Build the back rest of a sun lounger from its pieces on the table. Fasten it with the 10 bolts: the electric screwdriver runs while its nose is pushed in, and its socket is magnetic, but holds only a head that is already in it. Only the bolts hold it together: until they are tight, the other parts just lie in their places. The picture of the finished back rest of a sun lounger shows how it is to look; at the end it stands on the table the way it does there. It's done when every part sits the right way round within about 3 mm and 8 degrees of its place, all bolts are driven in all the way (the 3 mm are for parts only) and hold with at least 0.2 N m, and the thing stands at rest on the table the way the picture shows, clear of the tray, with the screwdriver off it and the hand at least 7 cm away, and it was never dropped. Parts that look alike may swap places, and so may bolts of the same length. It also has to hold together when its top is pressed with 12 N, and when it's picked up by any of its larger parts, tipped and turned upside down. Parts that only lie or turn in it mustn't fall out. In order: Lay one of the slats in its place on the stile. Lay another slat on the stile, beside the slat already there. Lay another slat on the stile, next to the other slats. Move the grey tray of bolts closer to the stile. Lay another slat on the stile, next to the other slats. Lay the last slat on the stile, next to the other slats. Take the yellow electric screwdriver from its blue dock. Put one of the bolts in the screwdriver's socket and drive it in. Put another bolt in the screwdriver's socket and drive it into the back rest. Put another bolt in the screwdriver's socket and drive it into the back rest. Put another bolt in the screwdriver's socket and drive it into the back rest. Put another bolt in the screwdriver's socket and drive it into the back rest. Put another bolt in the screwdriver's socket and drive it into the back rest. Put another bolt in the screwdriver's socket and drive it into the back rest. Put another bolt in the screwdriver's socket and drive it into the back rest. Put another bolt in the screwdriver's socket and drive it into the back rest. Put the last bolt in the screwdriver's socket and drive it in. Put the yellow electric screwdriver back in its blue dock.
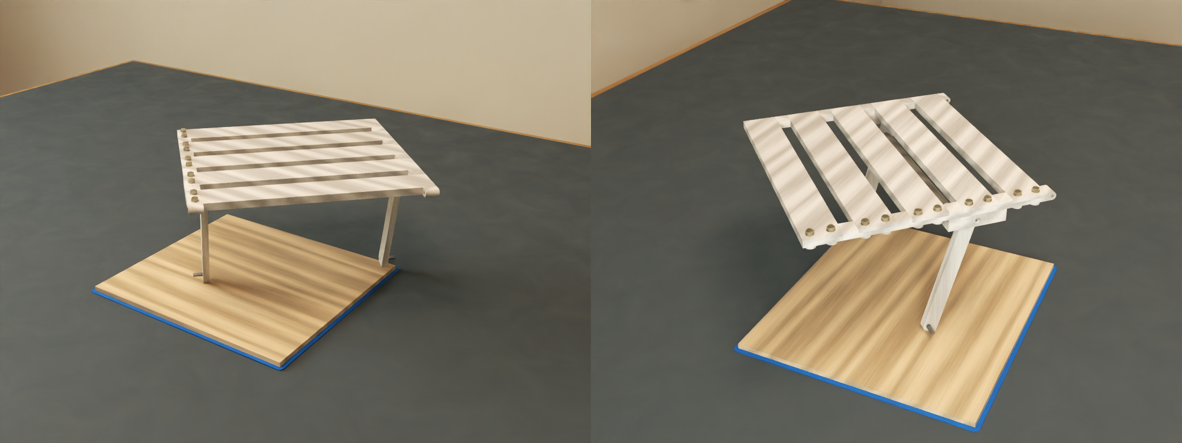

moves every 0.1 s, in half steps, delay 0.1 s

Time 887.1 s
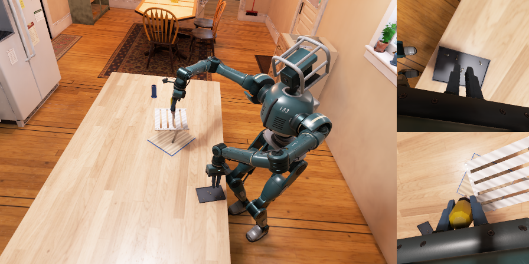C540 R479720558474596492500508600028e536678622 L547777463502595468404494474012e600693438

R488528517511500506500 L514560478481508487500
R495520507 L506540489490504492500
R499512502502500501500 L503522497
R500504500 L500508500
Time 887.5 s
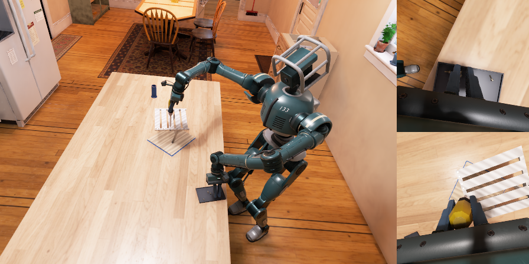C540 R477725561471596499500501600028e536679622 L549788458509590457402500480012e596699443

hold
hold
hold
hold
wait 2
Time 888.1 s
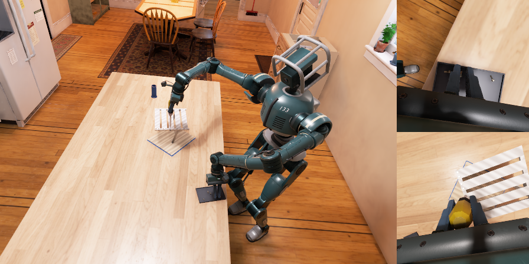C540 R476726561471596499500501600028e536680622 L549789459509590457402500480012e596700443

hold
hold
hold
hold
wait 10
